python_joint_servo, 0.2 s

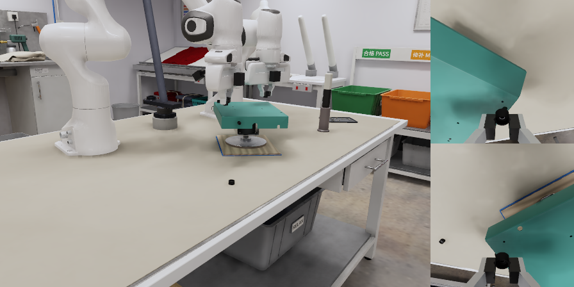R joints -35 -16 73 151 26 37 0, 410 -125 176, 0 -1 -100, -26 97 -1, 14. L joints 13 -11 22 160 9 31 12, 377 153 165, 0 -1 -100, 26 97 -1, 14. Camera 1067 -962 345, -61 74 -28, 77 64 2
right.servo_j([-0.620, -0.287, 1.269, 2.632, 0.450, 0.645, 0.007])
right.gripper.move(0.014)
left.servo_j([0.230, -0.198, 0.376, 2.789, 0.149, 0.536, 0.203])
left.gripper.move(0.014)

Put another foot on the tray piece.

right.servo_j([-0.670, -0.242, 1.323, 2.634, 0.416, 0.606, 0.035])
right.gripper.move(0.000)
left.servo_j([0.230, -0.198, 0.375, 2.789, 0.150, 0.536, 0.202])
left.gripper.move(0.000)
